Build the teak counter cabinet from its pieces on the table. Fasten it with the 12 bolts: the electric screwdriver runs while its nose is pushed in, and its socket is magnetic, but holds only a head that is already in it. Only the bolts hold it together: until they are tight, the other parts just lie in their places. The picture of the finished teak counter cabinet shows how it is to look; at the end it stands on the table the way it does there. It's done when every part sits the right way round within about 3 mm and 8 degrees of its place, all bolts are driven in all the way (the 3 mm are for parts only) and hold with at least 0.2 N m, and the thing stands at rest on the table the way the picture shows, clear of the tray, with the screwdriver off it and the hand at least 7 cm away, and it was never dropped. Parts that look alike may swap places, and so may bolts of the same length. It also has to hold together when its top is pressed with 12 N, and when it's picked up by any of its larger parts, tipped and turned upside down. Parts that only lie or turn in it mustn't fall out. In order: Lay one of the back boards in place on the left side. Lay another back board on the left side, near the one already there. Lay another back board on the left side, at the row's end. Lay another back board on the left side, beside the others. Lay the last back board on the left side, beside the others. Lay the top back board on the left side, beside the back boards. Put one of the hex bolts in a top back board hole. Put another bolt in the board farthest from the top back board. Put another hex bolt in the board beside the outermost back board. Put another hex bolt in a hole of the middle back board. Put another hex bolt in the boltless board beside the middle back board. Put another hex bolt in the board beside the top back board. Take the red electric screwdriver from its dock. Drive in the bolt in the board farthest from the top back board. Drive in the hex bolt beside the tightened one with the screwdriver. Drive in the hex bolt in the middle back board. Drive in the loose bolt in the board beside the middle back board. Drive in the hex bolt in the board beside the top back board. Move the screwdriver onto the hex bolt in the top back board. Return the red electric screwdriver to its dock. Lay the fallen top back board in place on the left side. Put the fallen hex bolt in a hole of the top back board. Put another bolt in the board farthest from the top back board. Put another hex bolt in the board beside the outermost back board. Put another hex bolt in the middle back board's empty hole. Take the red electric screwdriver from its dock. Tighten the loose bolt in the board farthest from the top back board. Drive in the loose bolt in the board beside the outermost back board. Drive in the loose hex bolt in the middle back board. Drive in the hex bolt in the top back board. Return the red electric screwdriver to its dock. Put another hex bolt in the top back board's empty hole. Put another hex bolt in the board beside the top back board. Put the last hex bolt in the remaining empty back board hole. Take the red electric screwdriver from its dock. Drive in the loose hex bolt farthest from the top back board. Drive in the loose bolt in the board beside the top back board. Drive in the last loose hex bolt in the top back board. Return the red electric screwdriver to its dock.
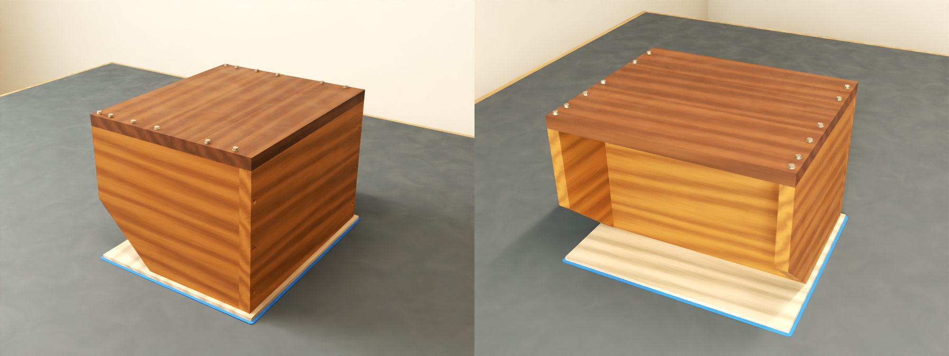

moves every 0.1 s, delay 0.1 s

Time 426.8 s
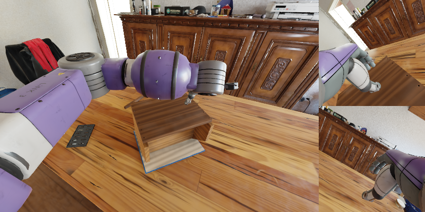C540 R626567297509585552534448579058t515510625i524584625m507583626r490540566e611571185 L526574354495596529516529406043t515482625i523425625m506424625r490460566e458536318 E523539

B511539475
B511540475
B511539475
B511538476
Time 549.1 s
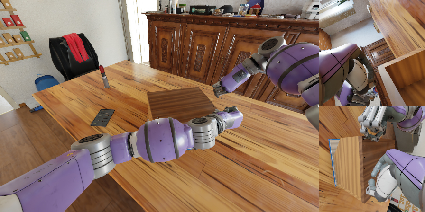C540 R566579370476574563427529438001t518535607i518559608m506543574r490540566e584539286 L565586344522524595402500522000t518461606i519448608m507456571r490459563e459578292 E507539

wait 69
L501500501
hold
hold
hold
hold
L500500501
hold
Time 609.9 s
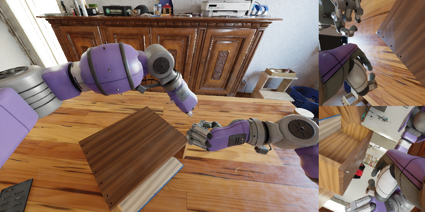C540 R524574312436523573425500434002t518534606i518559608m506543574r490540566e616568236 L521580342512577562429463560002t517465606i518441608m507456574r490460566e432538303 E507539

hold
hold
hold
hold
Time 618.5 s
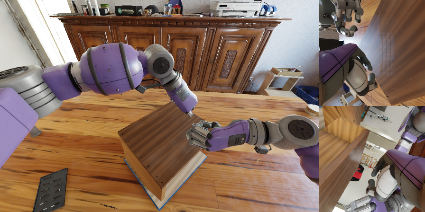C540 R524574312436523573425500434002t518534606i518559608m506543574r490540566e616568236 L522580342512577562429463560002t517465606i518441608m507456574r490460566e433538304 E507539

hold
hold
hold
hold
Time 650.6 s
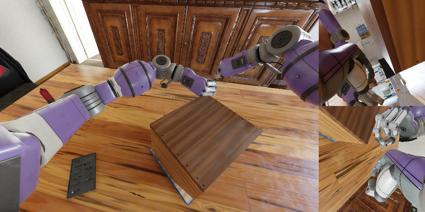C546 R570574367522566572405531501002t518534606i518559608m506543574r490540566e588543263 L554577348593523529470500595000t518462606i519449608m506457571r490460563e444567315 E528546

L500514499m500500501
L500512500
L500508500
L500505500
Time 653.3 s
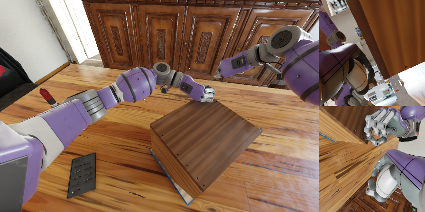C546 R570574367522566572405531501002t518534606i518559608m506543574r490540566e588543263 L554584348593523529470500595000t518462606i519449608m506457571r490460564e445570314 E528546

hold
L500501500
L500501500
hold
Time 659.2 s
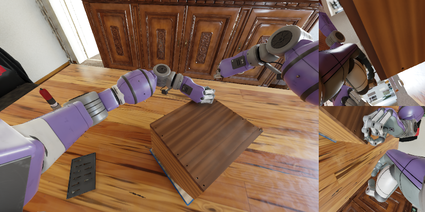C546 R570574367522566572405531501002t518534606i518559608m506543574r490540566e588543263 L554585348593523529470500595000t517462606i519449608m506457572r490460564e446572313 E528546

hold
hold
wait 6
L500499500
L500498500
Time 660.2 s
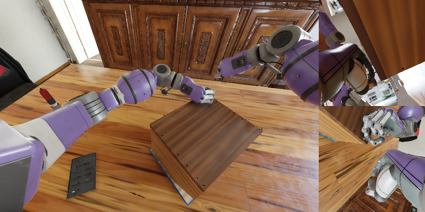C546 R570574367522566572405531501002t518534606i518559608m506543574r490540566e588543263 L554585348593523529470500595000t517462606i519449608m506457572r490460564e446572313 E528546

hold
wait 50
L500501500
L499503500
L499503500
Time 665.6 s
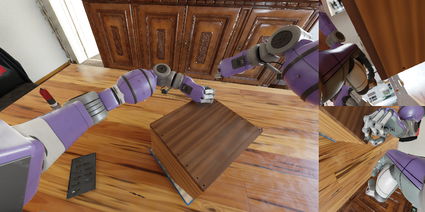C546 R570574367522566572405531501002t518534606i518559608m506543574r490540566e588543263 L554585348593523529470500595000t517462606i519449608m506457572r490460564e446572313 E528546

hold
hold
hold
hold
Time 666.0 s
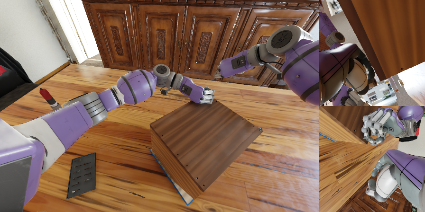C546 R570574367522566572405531501002t518534606i518559608m506543574r490540566e588543263 L554586348593523529470500595000t517462606i519449608m506457572r490460564e446572313 E528546

hold
hold
hold
hold
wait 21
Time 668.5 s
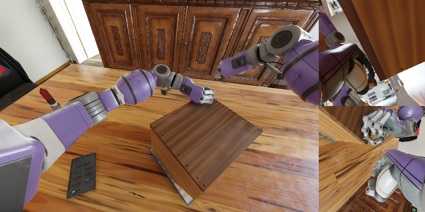C546 R570574367522566572405531501002t518534606i518559608m506543574r490540566e588543263 L554586348593523529470500595000t517462606i519449608m506457572r490460564e446572313 E528546

hold
L501501500t501500500
Lt501500500i500501500
L500502500t500501500i500499500
Lt500502500i500498500
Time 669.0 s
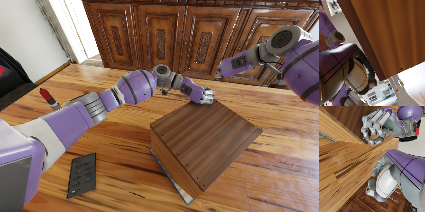C546 R570574367522566572405531501002t518534606i518559608m506543574r490540566e588543263 L554586348593523529470500595000t518462606i519449608m506457572r490460564e446572313 E528546

Lt499503500i499497500
Lt500505500i499493500m500500501r500500501
Lt500502500m500500502
Lr500500502
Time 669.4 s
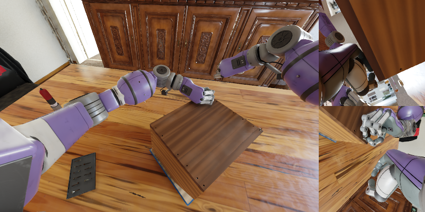C546 R570574367522566572405531501002t518534606i518559608m506543574r490540566e588543263 L554586348593523529470500595001t518466606i518444608m506457572r490460564e446572312 E528546

hold
Lm500500501
hold
L498499499
L496499498
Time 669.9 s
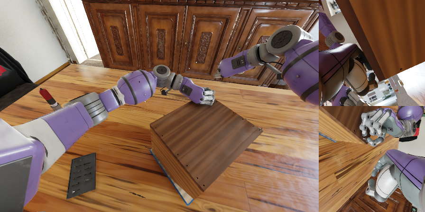C546 R570574367522566572405531501002t518534606i518559608m506543574r490540566e588543263 L554586348593523529470500595002t518466606i518441608m506457574r490460566e446572312 E528546

L494499498
L493497498
L494495498
L495493499
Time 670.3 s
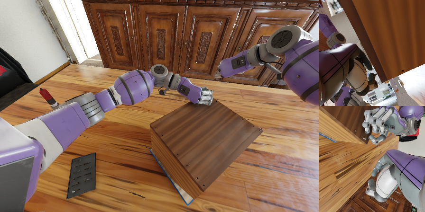C546 R570574367522566572405531501002t518534606i518559608m506543574r490540566e588543263 L551585347593523529470500595002t518466606i518441608m506457574r490460566e444572312 E528546

L498487500
L499481500
L499478500
L500477500
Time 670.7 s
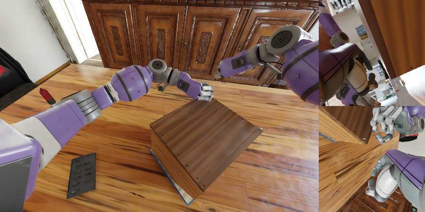C546 R570574367522566572405531501002t518534606i518559608m506543574r490540566e588543263 L550579347593523529470500595002t518466606i518441608m506457574r490460566e442570313 E528546

L500481500
L500486500
L500493500
hold
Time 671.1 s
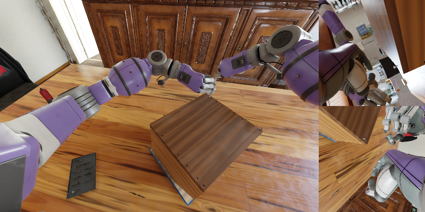C546 R570574367522566572405531501002t518534606i518559608m506543574r490540566e588543263 L550571347593523529470500595002t518466606i518441608m506457574r490460566e441567314 E528546

hold
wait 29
B498502503
B495507507
B492511512
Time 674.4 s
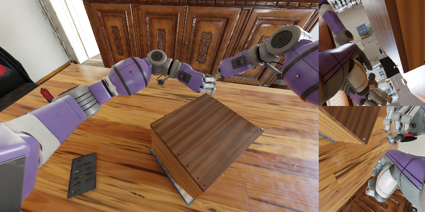C546 R570574367522566572405531501002t518534606i518559608m506543574r490540566e588543263 L550571347593523529470500595002t518466606i518441608m506457574r490460566e441567315 E528546

B488516517
B485519521
B483522525
B481526529
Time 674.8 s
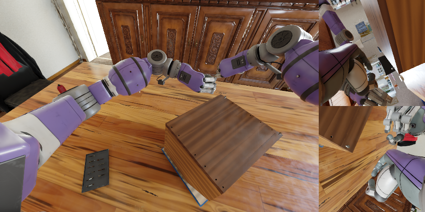C546 R570574367522566572405531501002t518534606i518559608m506543574r490540566e590543263 L550571347593523529470500595002t518466606i518441608m506457574r490460566e444567315 E528546

B478529531
B476531534
B474533537
B473535539
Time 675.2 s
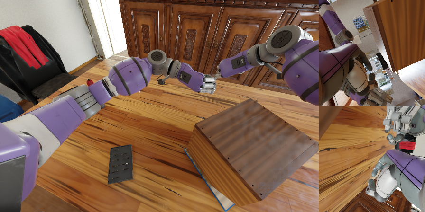C546 R570574367522566572405531501002t518534606i518559608m506543574r490540566e591543262 L550571347593523529470500595002t518466606i518441608m506457574r490460566e445567315 E528546

B472536540
B472536541
B472535540
B472535540
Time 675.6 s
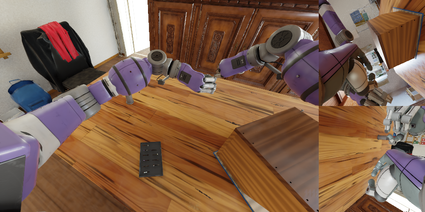C546 R571574367522566571405531501002t518534606i518559608m506543574r490540566e591543262 L550571347593523529470500595002t518466606i518441608m506457574r490460566e445567315 E528546

B472535539
B474534537
B476531535
B477529533
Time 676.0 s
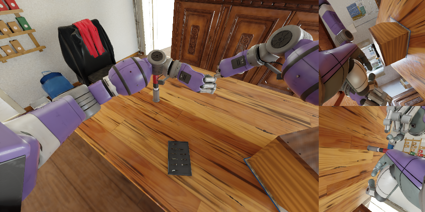C546 R571574367523566572405531501002t518534606i518559608m506543574r490540566e591543262 L551571347593523529470500595002t518466606i518441608m506457574r490460566e445567315 E528546

B479527530
B483523525
B486520522
B488516518
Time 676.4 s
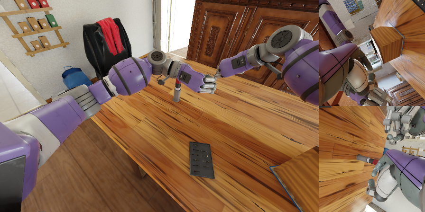C546 R571574367523566572405531501002t518534606i518559608m506543574r490540566e590543263 L551571347593523529470500595002t518466606i518441608m506457574r490460566e444567315 E528546

B491511512
B495507508
hold
hold
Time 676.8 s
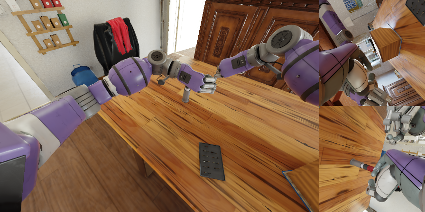C546 R571574367523566572405531501002t518534606i518559608m506543574r490540566e588543263 L551571347593523529470500595002t518466606i518441608m506457574r490460566e442567315 E528546

hold
hold
hold
hold
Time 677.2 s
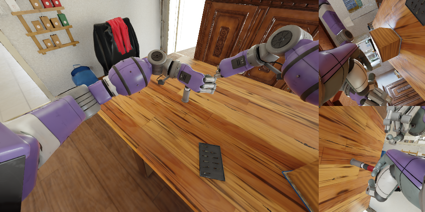C546 R570574367522566572405531501002t518534606i518559608m506543574r490540566e588543263 L550571347593523529470500595002t518466606i518441608m506457574r490460566e441567315 E528546

hold
hold
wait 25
R499504495499498499500 L497499502500497501500
R497509489497495497500 L493498504501492502500
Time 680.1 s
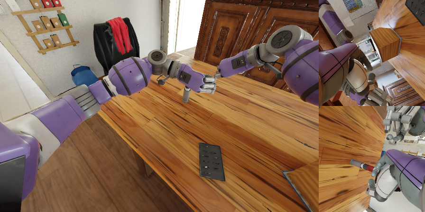C546 R570574367522566572405531501002t518534606i518559608m506543574r490540566e588543263 L550571347593523530470500595002t518466606i518441608m506457574r490460566e441567314 E528546

R495517479493490494500 L486496508502486504500
R493523471491486491500 L481494512502480506500
R492527467489483490500 L477494514503477506500
R493529465488482490500 L476494515503475505500
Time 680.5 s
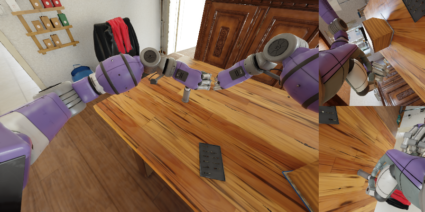C546 R568583357518571568410540481002t518534606i518559608m506543574r490540566e591545261 L543570352581528552448495585002t518466606i518441608m506457574r490460566e431563314 E528546

R493528467488483491500 L476494514502476503500e470471497
R494525471489485492500 L479494512502479500500
R494522472489486493500 L480495511502481499500
R493524470488486493500 L479496512501480498500
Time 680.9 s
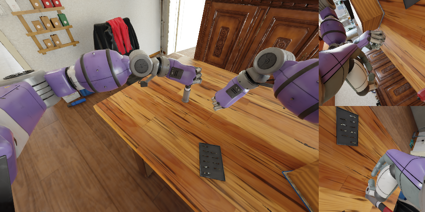C546 R565595342512580559424546454002t518534606i518559608m506543574r490540566e592548258 L533567359558528577423490562002t518466606i518441608m506457574r490460566e419553312 E528546

R492526468488485492500e500503499 L477496514501478496500
R491528466487484492500 L473495516501476493500
R491529465485483492500 L470495516501475490500
R490530464484483492500 L469496516500475488500
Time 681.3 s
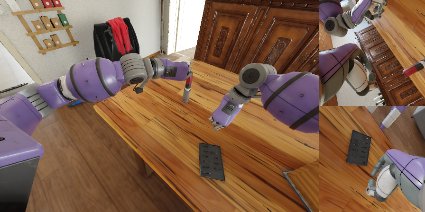C546 R561607328510588546443543430002t518534606i518559608m506543574r490540566e593550257 L521565365532524592406496534002t518466606i518441608m506457574r490460566e414559307 E528546

R490530465484484492500 L469496515499476485500
R491530465484485492500 L470497512497479483500
R491530465483485492500 L471498510495482482500e506534477
R491529465483486493500 L472498508493484481500
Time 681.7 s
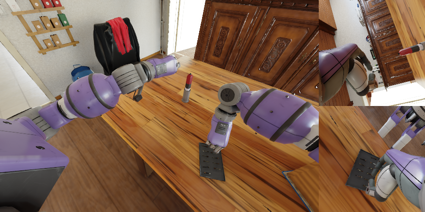C546 R557620311512596527468529410002t518534606i518559608m506543574r490540566e589555259 L507563371507523597402519503002t518466606i518441608m506457574r490460566e414573298 E528546

R491529465483486493500e485512506 L473499507491486480500
R492527468484488494500 L474499505489488479500
R493521475487491495500 L476499503488490479500
R495514484492494497500 L478500502486492480500
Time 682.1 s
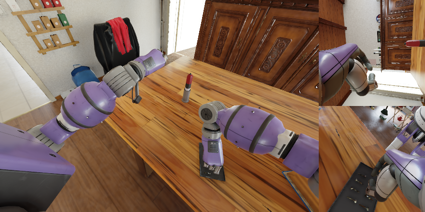C546 R554632296518598506488508401002t518534606i518559608m506543574r490540566e583561261 L495563373498537593414547480002t518466606i518441608m506457574r490460566e416584290 E528546

R498507492496497498500 L479499502485493481500
R499503497 L481499501485494481500
L483500499484496482500
L483500499482497483500
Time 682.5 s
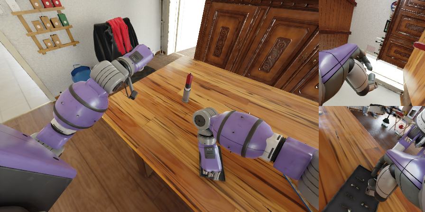C546 R553635292521598502493503400002t518534606i518559608m506543574r490540566e580564262 L486563373504557582433563460002t518466606i518441608m506457574r490460566e416587285 E528546

L483500499481498483500
L484500498480498484500
L484500497479499485500
L485501497479500486500
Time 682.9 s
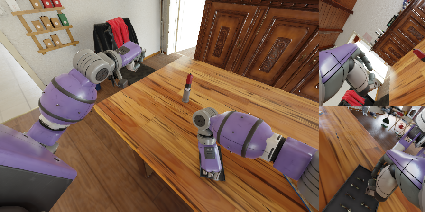C546 R553635292521598502493503400002t518534606i518559608m506543574r490540566e580564262 L480564371519575563451563440002t518466606i518441608m506457574r490460566e414585285 E528546

L486502498480501486500
L490501499486501490500
L494500499491500494500
L498500499
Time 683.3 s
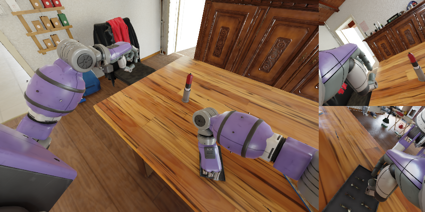C546 R553635292521598502493503400002t518534606i518559608m506543574r490540566e580564262 L475565370534584542460553426002t518466606i518441608m506457574r490460566e410582286 E528546

L500500500499500500500
hold
L500500500500500500500
hold
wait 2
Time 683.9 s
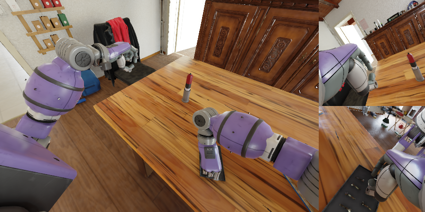C546 R553635292521598502493503400002t518534606i518559608m506543574r490540566e580564262 L475565370535585540461552424002t518466606i518441608m506457574r490460566e410581286 E528546

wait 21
R502501500
R506503500
R510506500
R512508501
R511509501
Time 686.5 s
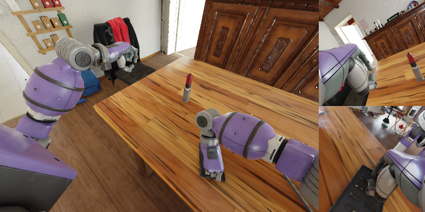C546 R556637293521598501493503400002t518534606i518559608m506543574r490540566e580564261 L475565370535585540461552424002t518466606i518441608m506457574r490460566e410581286 E528546

R508508501500501500500
R504507501
R502506501
R500504500
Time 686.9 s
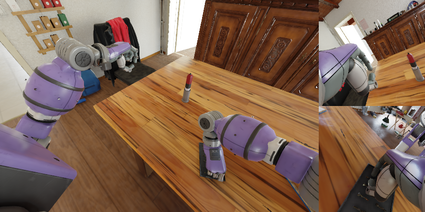C546 R559640293521598501492503400002t518534606i518559608m506543574r490540566e580565260 L475565370535585540461552424002t518466606i518441608m506457574r490460566e410581286 E528546

R500503500
R500504500t499500500i500500501
hold
hold
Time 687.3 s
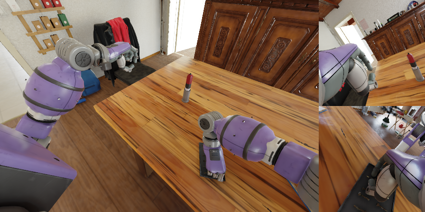C546 R559641293521598501492503400001t518535606i519559607m506543574r490540566e580566261 L475565370535585540461552424002t518466606i518441608m506457574r490460566e410581286 E528546

Rt499500501
Ri499501502
hold
Rt500503501i500498502
Rt500504501i500496501
hold
Ri501496501
Ri501496501
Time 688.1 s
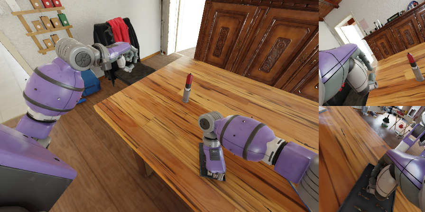C546 R559641293521598501492503400000t518539606i519555607m507543574r490540566e580566261 L475565370535585540461552424002t518466606i518441608m506457574r490460566e410581286 E528546

Rt500502501
Rt500499500i499500500
Rt500500499i500500499m500501498r500500498
Rm500500497r500500497
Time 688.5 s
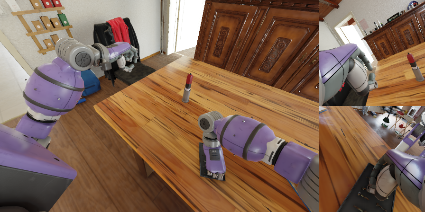C546 R559641293521598501492503400000t518539606i519553607m507543574r490540566e580566261 L475565370535585540461552424002t518466606i518441608m506457574r490460566e410581286 E528546

R500501500t500501500m500500497
R500498500i500500501m500500497r500500497
R501494500t500500501
R501488500
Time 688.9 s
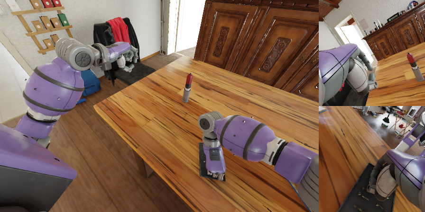C546 R559641293521598501492503400000t518540605i520553607m507544570r490541562e580566260 L475565370535585540461552424002t518466606i518441608m506457574r490460566e410581286 E528546

R500484500
R500481500m500500501r500500501e507486503
R500483500
R500487500e504486503
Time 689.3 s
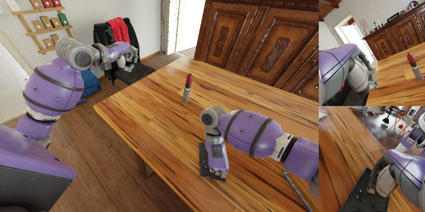C546 R559633293521598502492503400000t518539606i520553607m507544570r490540562e583562261 L475565370535585540461552424002t518466606i518441608m506457574r490460566e410581286 E528546

R500493500
hold
hold
hold
hold
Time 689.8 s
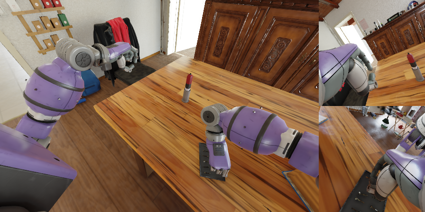C546 R559631293521598501492503400000t518539606i520553607m507544570r490541562e584559261 L475565370535585540461552424002t518466606i518441608m506457574r490460566e410582286 E528546

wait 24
R500500500500500501500
R499500501
R499499503501501502500
R498499505502502504500
R498499507502503506500 L501500500
